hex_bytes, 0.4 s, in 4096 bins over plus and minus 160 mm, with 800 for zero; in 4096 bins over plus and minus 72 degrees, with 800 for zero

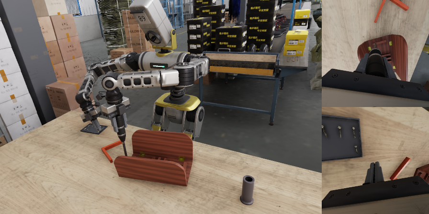R -438 650 1121, 31 93 -18, 94 -33 -12, 2. L -221 468 810, 0 100 0, 69 0 72, 38. Base. Camera 1462, -4 43 90, 100 10 0

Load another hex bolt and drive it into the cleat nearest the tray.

4B1A8F90860369C5A2FFFA0C8416947FD7FD764FFF800800800
